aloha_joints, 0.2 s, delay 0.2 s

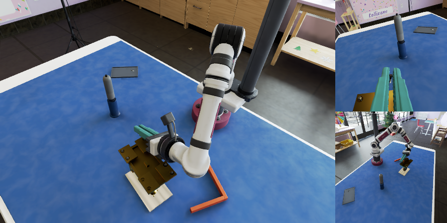R joints -25 44 93 -90 113 -55, 376 -41 207, -10 -92 -39, -94 22 -27, 6. Camera 628 296 724, -51 -46 -73, -68 73 2
[-0.428, 0.767, 1.627, -1.568, 1.976, -0.966, 0.07]

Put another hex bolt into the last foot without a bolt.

[-0.607, 0.941, 1.472, -1.812, 2.015, -1.239, 0.00]
